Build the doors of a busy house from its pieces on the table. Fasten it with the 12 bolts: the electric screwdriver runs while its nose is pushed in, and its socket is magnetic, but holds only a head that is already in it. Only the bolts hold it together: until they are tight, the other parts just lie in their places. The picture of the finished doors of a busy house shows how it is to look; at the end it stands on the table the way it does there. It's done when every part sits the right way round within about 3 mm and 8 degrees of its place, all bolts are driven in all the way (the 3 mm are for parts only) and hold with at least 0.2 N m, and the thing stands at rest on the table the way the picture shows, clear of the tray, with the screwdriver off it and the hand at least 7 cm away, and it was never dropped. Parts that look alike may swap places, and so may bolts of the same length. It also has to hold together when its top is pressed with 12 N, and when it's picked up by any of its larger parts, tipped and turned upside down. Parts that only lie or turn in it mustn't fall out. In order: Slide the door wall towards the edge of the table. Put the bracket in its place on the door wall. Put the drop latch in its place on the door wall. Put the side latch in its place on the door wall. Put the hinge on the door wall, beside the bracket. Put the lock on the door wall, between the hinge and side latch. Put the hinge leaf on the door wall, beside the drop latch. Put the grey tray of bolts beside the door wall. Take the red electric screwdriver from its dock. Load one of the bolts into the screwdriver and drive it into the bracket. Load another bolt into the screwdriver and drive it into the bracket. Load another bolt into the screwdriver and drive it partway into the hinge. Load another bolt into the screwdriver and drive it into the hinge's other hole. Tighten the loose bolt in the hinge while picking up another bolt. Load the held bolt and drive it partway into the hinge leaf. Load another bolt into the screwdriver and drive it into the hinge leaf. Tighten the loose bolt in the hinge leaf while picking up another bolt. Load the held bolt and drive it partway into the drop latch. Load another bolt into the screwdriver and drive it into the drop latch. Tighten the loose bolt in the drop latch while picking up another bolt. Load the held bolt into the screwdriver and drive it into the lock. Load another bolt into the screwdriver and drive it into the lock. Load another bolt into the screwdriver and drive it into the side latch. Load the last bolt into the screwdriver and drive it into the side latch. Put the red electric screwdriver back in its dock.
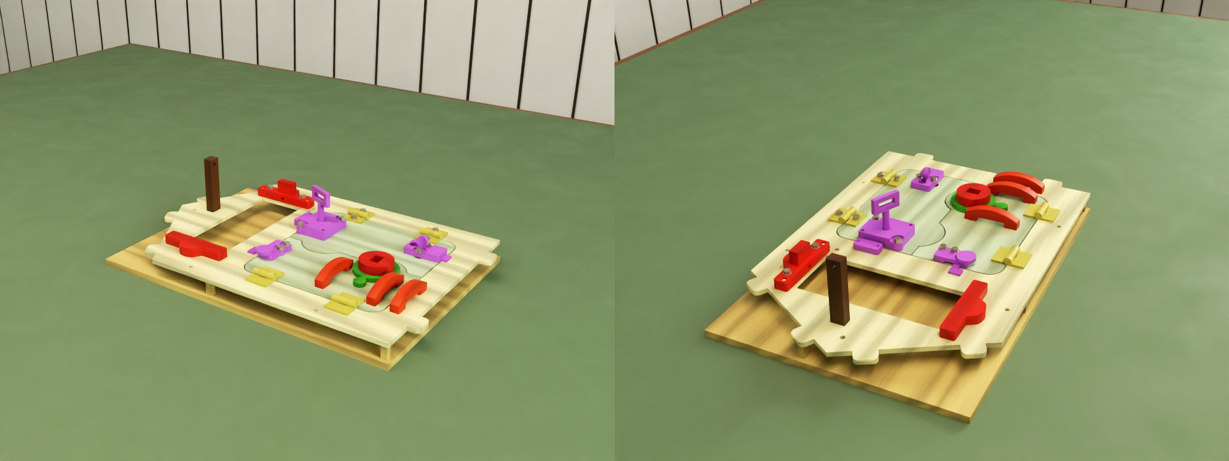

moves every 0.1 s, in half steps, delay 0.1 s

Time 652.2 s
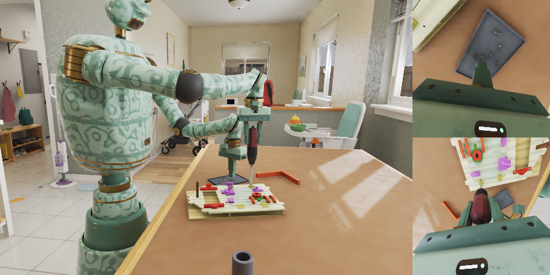C512 R544558491500600499401500489034e488507444 L529601521499600500426500567000e474556566

hold
hold
R499508498
hold
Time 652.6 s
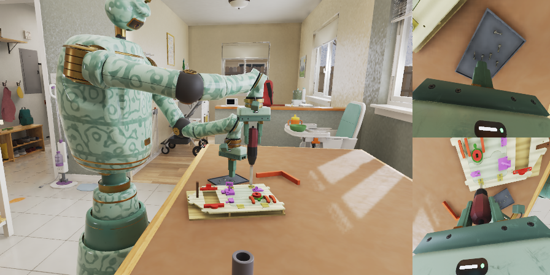C512 R544558491500600499401500489034e488507444 L529601521499600500426500567000e474556566

hold
hold
hold
hold
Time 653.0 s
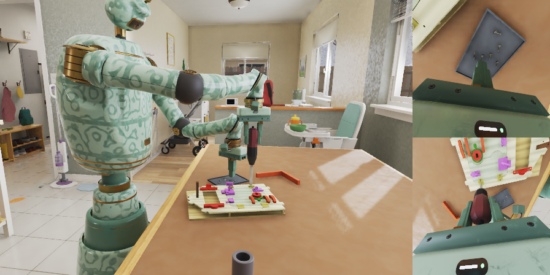C512 R544558491500600500401500489034e488507444 L529601521499600500426500567000e474556566

hold
hold
hold
R499508498
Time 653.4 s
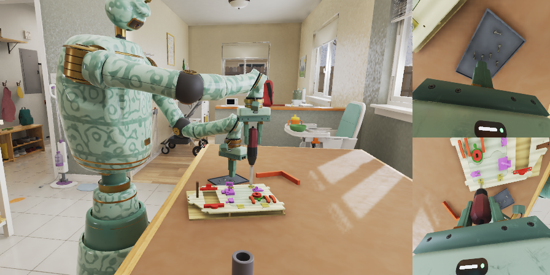C512 R544558491500600500401500489034e488507444 L529601521499600500426500567000e474556566

hold
hold
hold
hold
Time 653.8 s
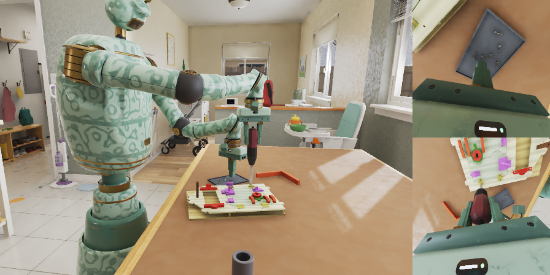C512 R544558491500600500401500489034e488507444 L529601521499600500426500567000e474556566

hold
hold
hold
R497508499 L498500497
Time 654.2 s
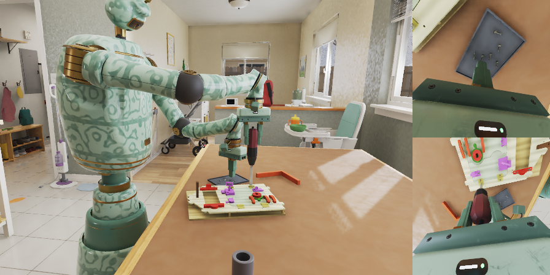C512 R544558491500600500401500489034e488507444 L529601521499600500426500567000e474556566

L495500496
L493500493
L493500493
L493500490
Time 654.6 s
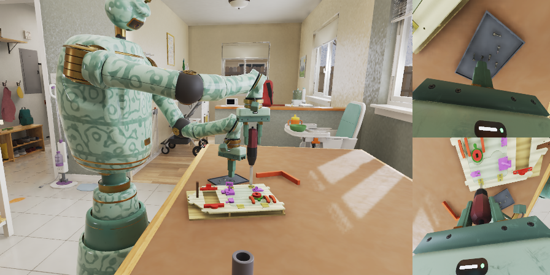C512 R544558491500600499401500489034e488507444 L528601520499600500426500567000e473557566

L493500490
L492500491
L492500491
L494502492
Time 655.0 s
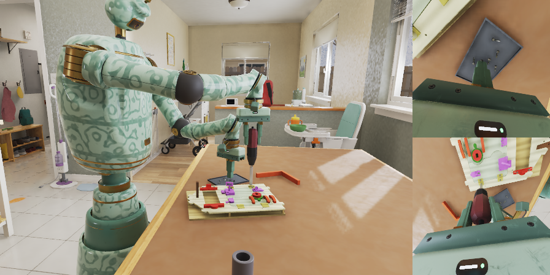C512 R544558491500600499401500489034e488507444 L527601518500600500426500567000e473557565

L497506495
L499508498
L498510501
L498508501
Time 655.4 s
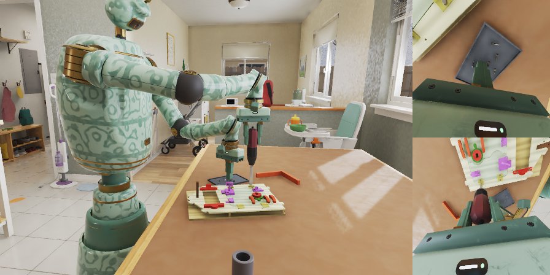C512 R544558491500600499401500489034e488507444 L526602517499600500426500567000e472557564

L498508501
L500504500
L500500500
hold
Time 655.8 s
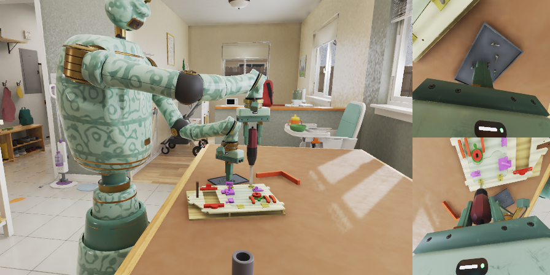C512 R544558491500600499401500489034e488507444 L526603517500600500426500567000e472557565

hold
hold
hold
hold
